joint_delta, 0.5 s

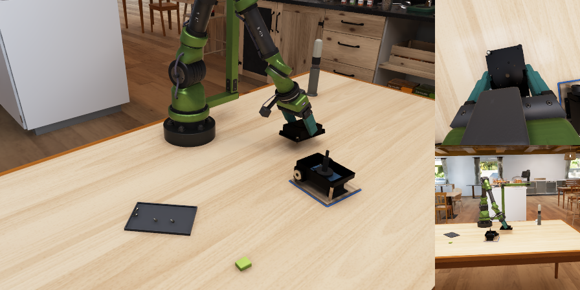R joints -12 15 16 136 -111 -23 70, 277 226 62, 12 47 -87, 99 -13 7, 75. Camera 875 -647 553, -66 58 -48, 66 75 0

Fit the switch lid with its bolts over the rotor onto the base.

R482449466475352458458490
